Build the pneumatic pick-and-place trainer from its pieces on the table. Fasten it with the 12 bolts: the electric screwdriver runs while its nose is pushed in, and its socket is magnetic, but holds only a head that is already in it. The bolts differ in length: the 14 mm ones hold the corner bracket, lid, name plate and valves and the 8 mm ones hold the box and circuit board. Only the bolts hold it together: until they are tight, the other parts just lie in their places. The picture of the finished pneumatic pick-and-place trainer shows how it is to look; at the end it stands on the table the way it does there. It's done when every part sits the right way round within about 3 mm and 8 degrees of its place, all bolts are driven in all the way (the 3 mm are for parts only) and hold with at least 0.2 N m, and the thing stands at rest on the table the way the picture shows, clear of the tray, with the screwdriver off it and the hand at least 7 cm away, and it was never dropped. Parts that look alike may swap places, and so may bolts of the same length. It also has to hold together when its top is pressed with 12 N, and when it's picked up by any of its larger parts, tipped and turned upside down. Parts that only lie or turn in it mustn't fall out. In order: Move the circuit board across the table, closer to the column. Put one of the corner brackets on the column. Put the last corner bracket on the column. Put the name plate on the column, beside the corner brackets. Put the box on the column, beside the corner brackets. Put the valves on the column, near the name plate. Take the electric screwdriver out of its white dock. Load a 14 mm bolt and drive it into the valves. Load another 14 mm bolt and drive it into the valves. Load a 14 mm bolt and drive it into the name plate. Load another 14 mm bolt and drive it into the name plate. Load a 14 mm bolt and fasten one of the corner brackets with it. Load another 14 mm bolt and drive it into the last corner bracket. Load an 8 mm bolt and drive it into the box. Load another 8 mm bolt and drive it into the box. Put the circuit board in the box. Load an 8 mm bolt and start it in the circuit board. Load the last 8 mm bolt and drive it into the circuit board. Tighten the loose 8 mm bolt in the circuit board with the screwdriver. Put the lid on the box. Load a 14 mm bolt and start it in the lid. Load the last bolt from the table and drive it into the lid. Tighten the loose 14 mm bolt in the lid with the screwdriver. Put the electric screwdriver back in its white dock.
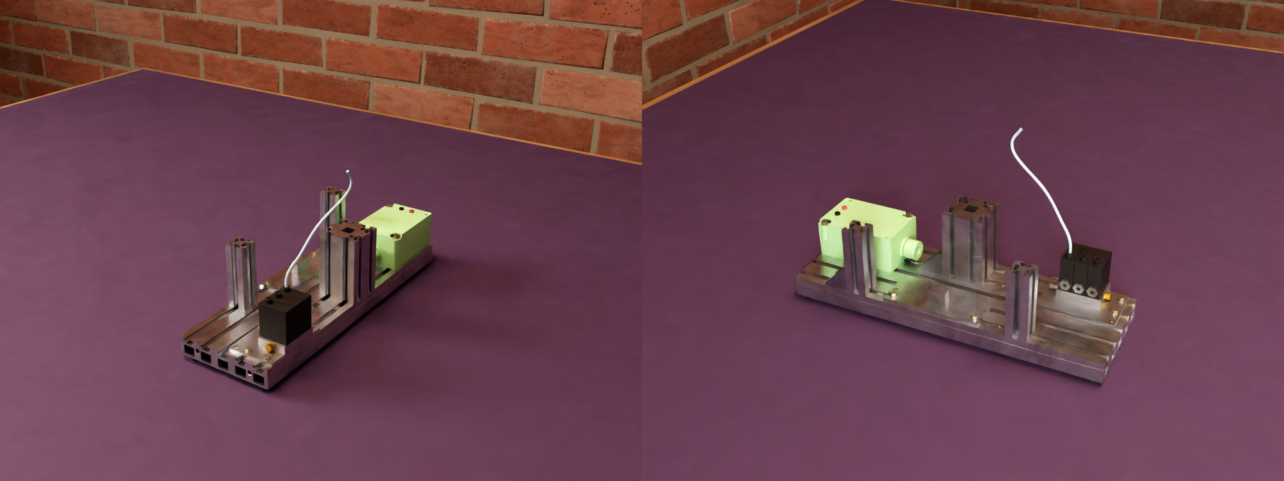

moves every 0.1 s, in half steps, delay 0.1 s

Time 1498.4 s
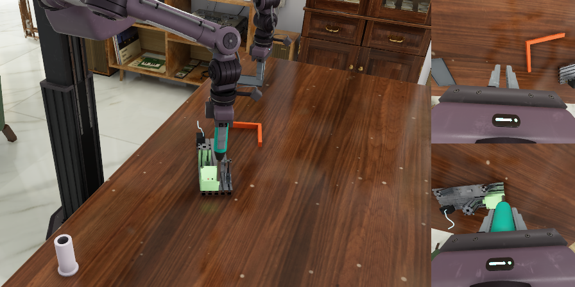C532 R506669518500600500508500400036e439567507 L544676643501600499462499407012e501579697

R496488501
R496478501
R497464500
R497448503
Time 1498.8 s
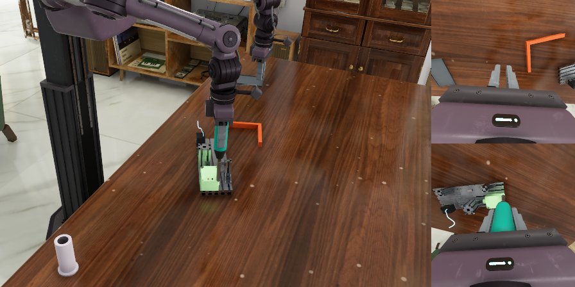C532 R506668518500600501508501400036e438566506 L545676643501600499462499407012e501579697

R494450502
R498460501
R498476501
hold
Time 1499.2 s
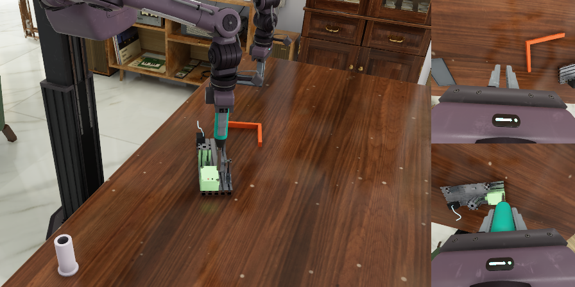C532 R506658518500600501508501400036e436561506 L544676644501600499462499407012e501579697

R497496500
hold
hold
hold
hold
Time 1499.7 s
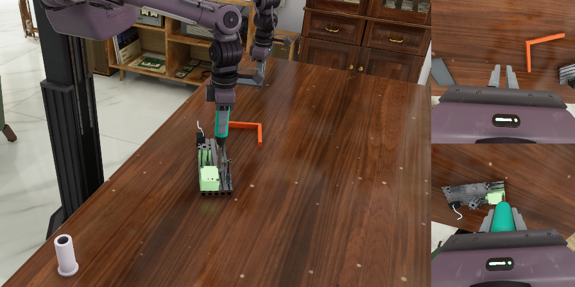C532 R506657518500600501508501400036e436561506 L545676643501600499462499407012e501579697

hold
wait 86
R493494501 L494498502
R486492502500506500500 L485498505
R471486503500512500500 L475498508
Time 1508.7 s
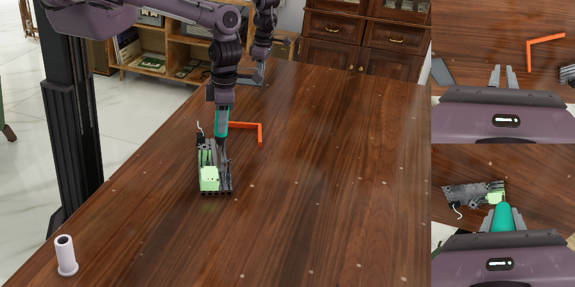C532 R505657518500600501508501400036e436561506 L544676644501600499462499407012e500579698

R449476505500522500500 L458498515
R430468507500532500500e450488472 L443496520
R420464511500536500500 L443496520
R420464511500536500500 L452496518
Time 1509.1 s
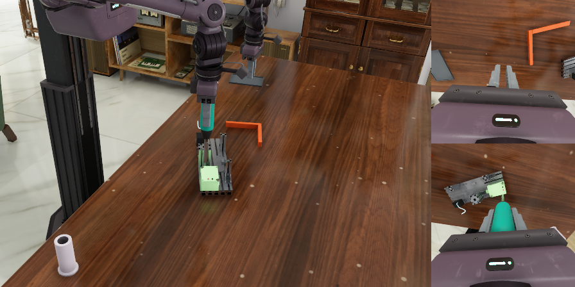C532 R494652520500600501488501401036e427559500 L535676647501600499462499407012e497580704

R434470509500534500500 L465498512
R450476506501526502500e465486490 L480502507501500502500
R469484503501516502500 L491502502
R481488503500510500500e491486502
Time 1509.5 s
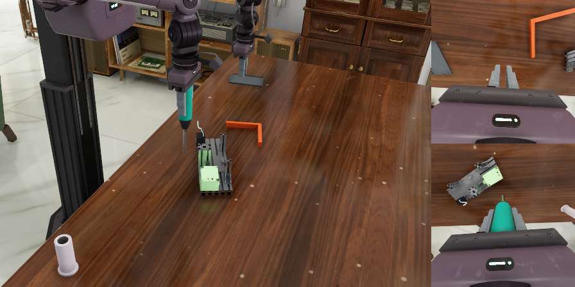C532 R480646521501600501466501406036e415557495 L528676649501600499462499407012e494580709

hold
hold
hold
L498498501
hold
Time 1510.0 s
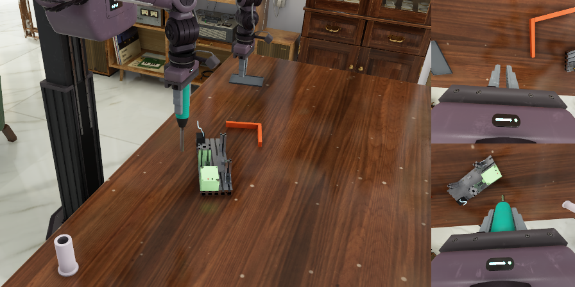C532 R479646521501600501463501407036e413556495 L528676649501600499462499407012e494580709

hold
R497496503
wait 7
B499498500
B497492500
B494483500
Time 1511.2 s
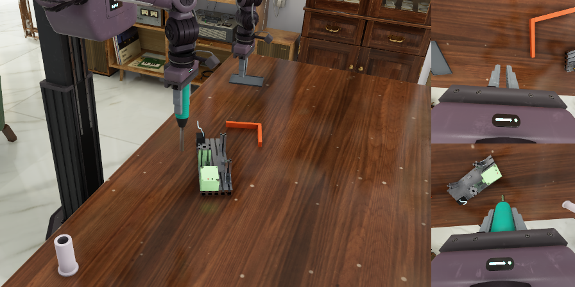C532 R479646521501600501464501407036e412556495 L528676649500600499462499407012e494580709

B492473500
B489465500
B486457500
B483451500
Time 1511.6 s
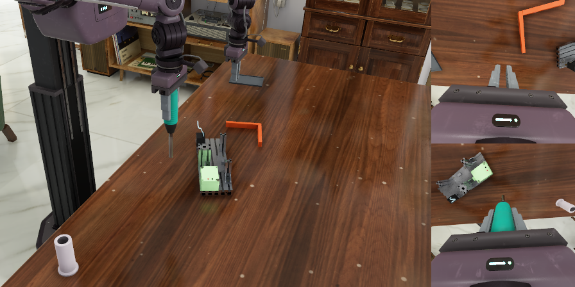C532 R470646511501600501464501407036e405556486 L519676638500600499462499407012e487580700

B482446500
B481442500
B480439500
B479437499
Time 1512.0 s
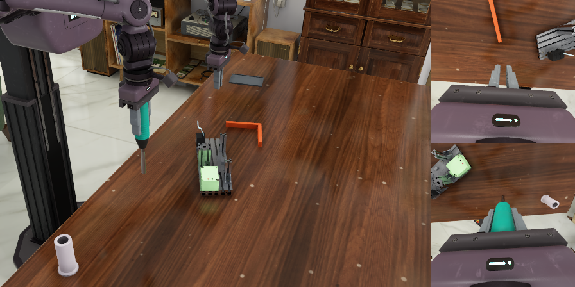C532 R453645491501600501464501407036e389556467 L503676618501600499462499407012e471580681

B479437499
B479438500
B480441500
B482444500
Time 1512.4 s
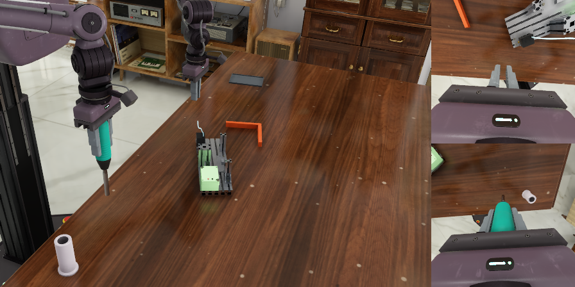C532 R434646468501600501463501407036e370556444 L483676595501600499462500407012e452580658

B483449500
B485455500
B487462499
B490469500
